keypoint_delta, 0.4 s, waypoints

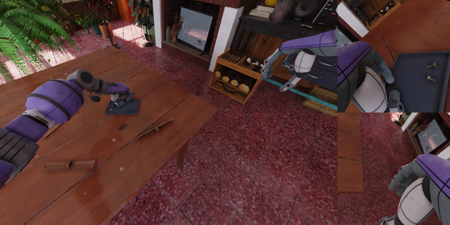R 296 224 305, 0 100 0, -22 0 98, 48, tips 15 15 124, 24 78 125, 6 78 125, -10 40 66. L -215 478 466, 6 100 6, -75 9 -66, 5, tips 17 -32 106, 18 -62 108, 6 -43 74, -10 -40 66. Base. Head -1 50. Camera 477, 0 77 64, 100 0 0

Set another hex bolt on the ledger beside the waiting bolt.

R500500500499501505501501496t500500500i500500500r500500500 L500500500504500503497501497t500497501i500503501m500500500r500500500 B500500500 E499500
